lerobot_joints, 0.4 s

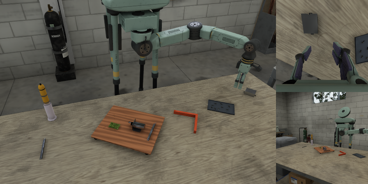R joints -95 100 96 70 78 88 -11, 542 544 76, 0 0 -100, 60 -80 0, 66. Torso joints 610. Base. Camera 1391 -355 779, -78 22 -58, 28 96 -1
{"j1.pos": -94.6, "j2.pos": 100.0, "j3.pos": 96.0, "j4.pos": 69.5, "j5.pos": 78.5, "j6.pos": 88.0, "j7.pos": -11.0, "grip.pos": 55, "t1.pos": 610.3, "forward.pos": 0.0, "left.pos": 0.0, "turn_left.pos": 0.0}

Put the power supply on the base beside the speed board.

{"j1.pos": -94.6, "j2.pos": 100.1, "j3.pos": 96.0, "j4.pos": 69.7, "j5.pos": 78.5, "j6.pos": 88.0, "j7.pos": -11.2, "grip.pos": 55, "t1.pos": 610.3, "forward.pos": 0.0, "left.pos": 36.5, "turn_left.pos": 0.0}
